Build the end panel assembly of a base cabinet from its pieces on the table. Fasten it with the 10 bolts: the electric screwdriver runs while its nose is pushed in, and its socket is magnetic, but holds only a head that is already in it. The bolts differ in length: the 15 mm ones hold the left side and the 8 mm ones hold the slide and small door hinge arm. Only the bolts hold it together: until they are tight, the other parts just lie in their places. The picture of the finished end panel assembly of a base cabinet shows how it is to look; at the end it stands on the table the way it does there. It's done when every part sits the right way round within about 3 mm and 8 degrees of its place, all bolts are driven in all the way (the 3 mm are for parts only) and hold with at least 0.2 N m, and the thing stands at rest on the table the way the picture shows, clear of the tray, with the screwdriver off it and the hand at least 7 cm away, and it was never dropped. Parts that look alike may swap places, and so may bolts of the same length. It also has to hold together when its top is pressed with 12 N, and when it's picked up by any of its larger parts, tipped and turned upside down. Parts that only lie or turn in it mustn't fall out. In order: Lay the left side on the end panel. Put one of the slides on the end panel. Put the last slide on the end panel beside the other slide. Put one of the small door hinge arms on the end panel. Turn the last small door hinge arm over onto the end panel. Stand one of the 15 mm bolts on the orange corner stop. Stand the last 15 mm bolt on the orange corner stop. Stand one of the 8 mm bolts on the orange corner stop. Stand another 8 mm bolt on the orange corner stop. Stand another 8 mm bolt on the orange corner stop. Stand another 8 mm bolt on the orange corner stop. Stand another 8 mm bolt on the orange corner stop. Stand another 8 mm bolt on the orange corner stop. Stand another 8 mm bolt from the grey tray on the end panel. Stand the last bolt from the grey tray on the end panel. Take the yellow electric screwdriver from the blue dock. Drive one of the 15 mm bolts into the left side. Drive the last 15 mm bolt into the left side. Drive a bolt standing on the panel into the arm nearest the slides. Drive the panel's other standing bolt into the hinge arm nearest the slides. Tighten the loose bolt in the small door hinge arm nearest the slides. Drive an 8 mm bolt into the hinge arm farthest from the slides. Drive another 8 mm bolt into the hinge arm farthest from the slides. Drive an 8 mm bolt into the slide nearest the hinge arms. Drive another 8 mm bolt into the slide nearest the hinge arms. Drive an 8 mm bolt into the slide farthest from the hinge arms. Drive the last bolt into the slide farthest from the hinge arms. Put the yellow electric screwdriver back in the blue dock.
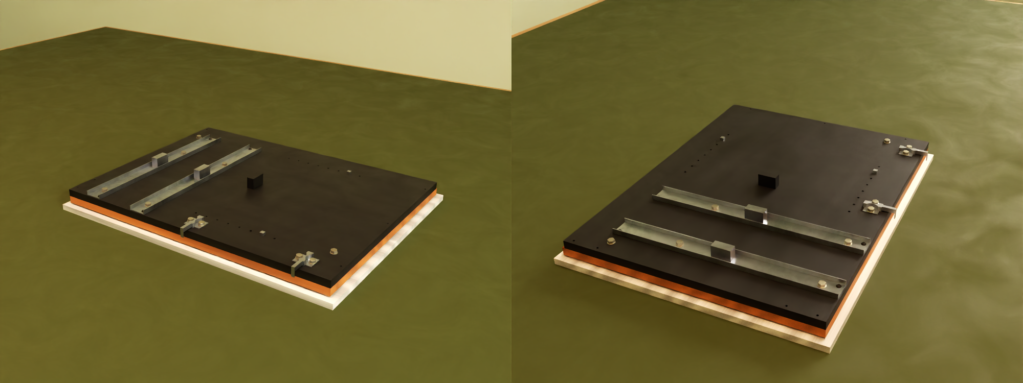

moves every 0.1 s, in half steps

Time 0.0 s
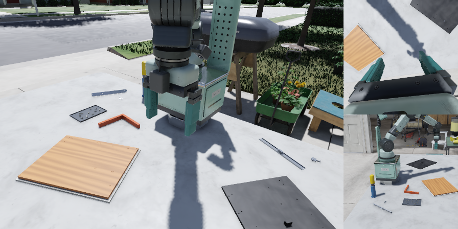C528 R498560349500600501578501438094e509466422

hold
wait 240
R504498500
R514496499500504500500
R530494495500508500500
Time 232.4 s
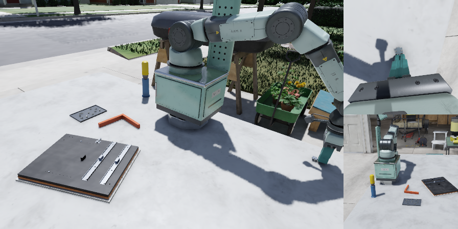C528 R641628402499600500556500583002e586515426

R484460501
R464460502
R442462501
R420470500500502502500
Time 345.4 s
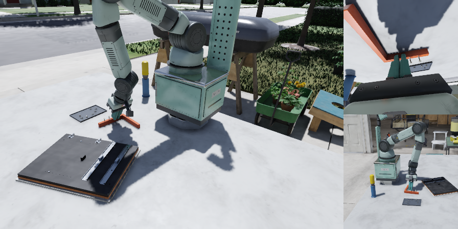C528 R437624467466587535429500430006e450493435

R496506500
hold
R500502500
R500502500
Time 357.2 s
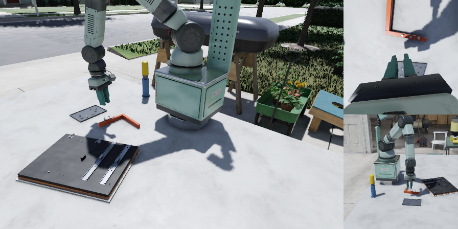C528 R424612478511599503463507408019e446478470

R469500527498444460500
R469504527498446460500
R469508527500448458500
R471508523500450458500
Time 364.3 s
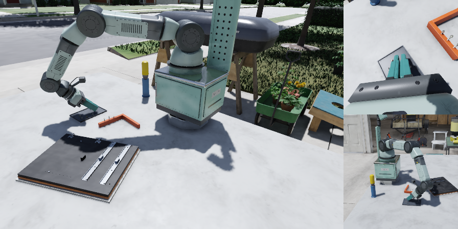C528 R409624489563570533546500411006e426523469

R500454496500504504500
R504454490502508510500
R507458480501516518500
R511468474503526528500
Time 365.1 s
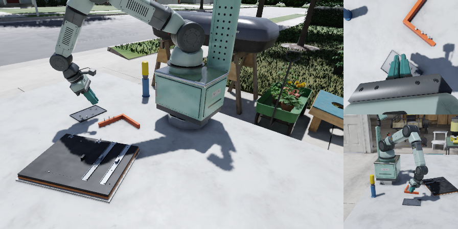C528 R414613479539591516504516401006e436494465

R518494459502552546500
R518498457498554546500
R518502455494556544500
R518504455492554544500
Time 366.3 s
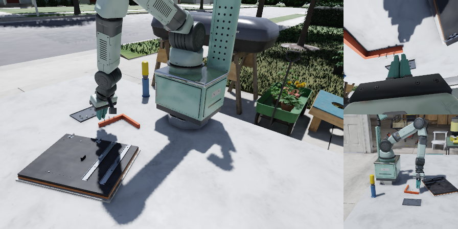C528 R424618454467589533429499430006e466488422

R496524490512500507500
R498526496
R500524498
R498518500
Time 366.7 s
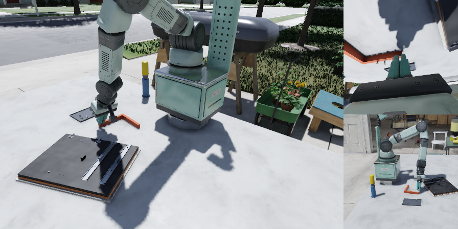C528 R424623454466587536428500430006e469496414

R498512500
R500506500
hold
hold
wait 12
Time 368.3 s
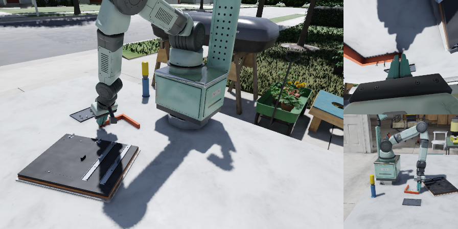C528 R424624454466587535428500430006e467497415

R500500502
R502502504
hold
R500502502
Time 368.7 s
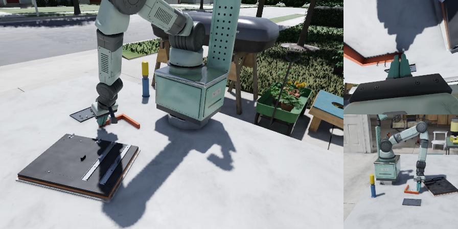C528 R424625454466587535429500430006e466497415

hold
R500502500
R500504498
hold
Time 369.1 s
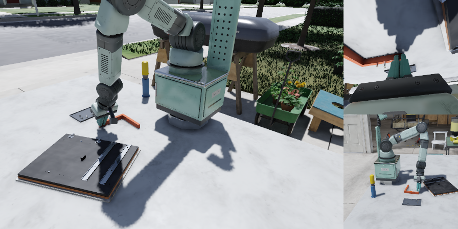C528 R424625454466587535428500430006e466497415

R500502500
R500500500
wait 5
R500500500500500500507
hold
hold
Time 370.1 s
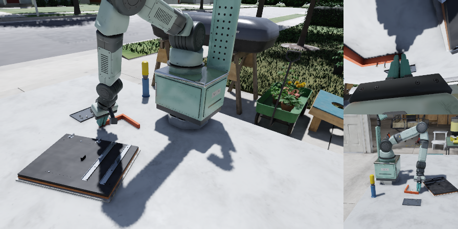C528 R424625454466587535429500430013e466498415

hold
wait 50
R502496500
R502490500
R500482500
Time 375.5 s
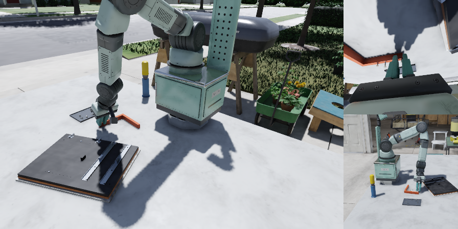C528 R424624454466587535428500430013e467497415

R496476502498500500500
R488468505492502500500
R479462515486506497506
R465462528478508493500
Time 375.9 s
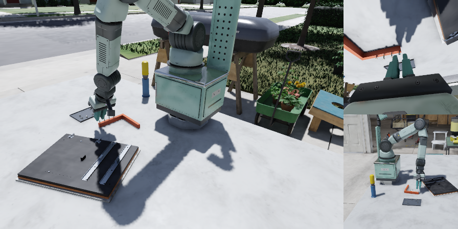C528 R422618456467589531427497431013e465489422

R446466542474508491500
R428478553474506489500
R419490561481502487500
R415502562490496490500
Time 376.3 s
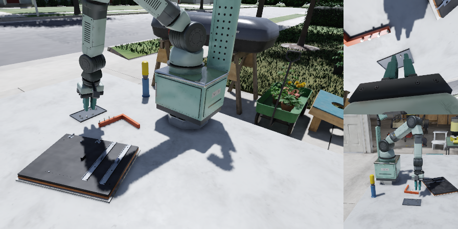C528 R410613465474595517424491436019e451481447

R419514559502490492500
R430522551510488494500
R446524540512488497500
R465528526510492498500
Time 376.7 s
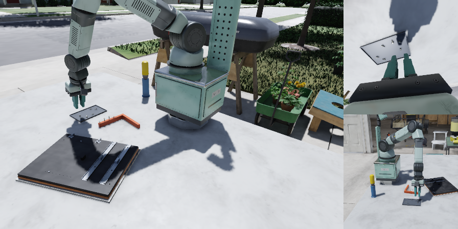C528 R393617477479596519429499430019e443491448

R481532515508496500500
R492530506
R498524500
R500516500
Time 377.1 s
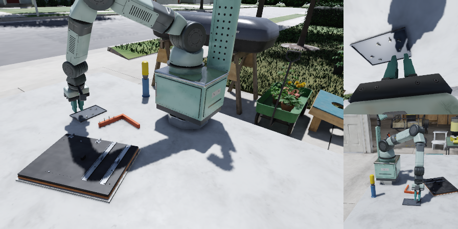C528 R390623479479595522430501428019e440497447

R500512500
hold
hold
hold
hold
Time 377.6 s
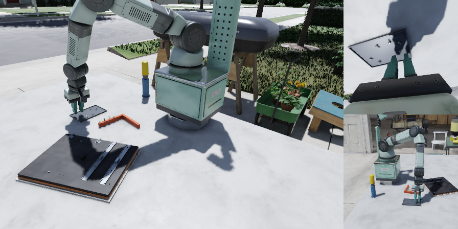C528 R390625479479595522430501428019e440498448

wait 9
R500500500502500504497
R500504500510500510500
R500506498515500517497
R500506498517502519497
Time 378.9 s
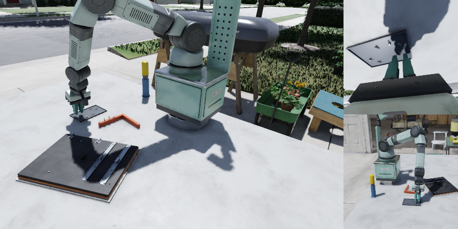C528 R390625479472592528430500428016e441500443

R500504500519502517500
R502504498519500517500
R502504498517500519500
R502504500517502519500
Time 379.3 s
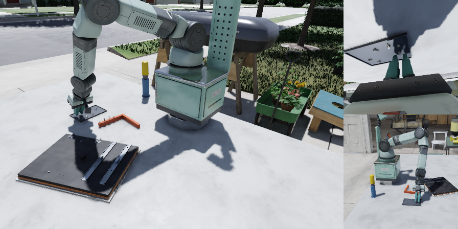C528 R391626479461583540429500429013e446507431

R502504498519502519500
R500502498519502519500
R502502498515500515500
R500502498
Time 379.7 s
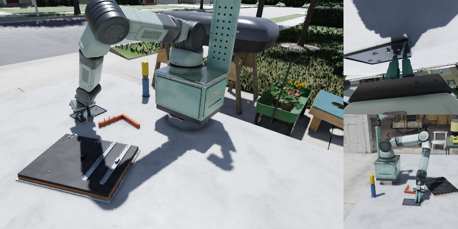C528 R391627479451572550429501430013e454518417

R500504500
R500500500
hold
hold
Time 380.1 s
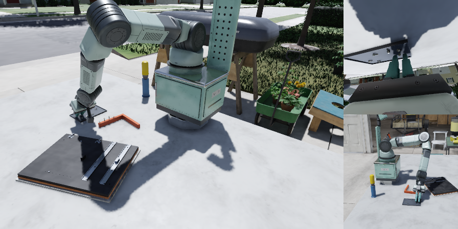C528 R391627479451571550429501430013e454519416

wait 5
R500502500
R500504500
R500504500
R500504500
